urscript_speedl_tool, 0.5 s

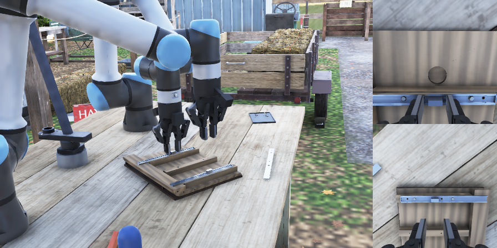R 44 358 1091, 0 100 0, -83 0 -56, 23. L -67 459 1253, 0 100 1, 83 -1 56, 31. Camera 524, -1 30 96, 100 5 0

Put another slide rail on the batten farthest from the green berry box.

speedl(in_tool([0.000, 0.000, 0.000, 0.00, 0.00, 0.00]), a=5) # right
rq_move(186) # right
speedl(in_tool([0.000, -0.002, 0.005, 0.01, -0.01, 0.00]), a=5) # left
rq_move(186) # left
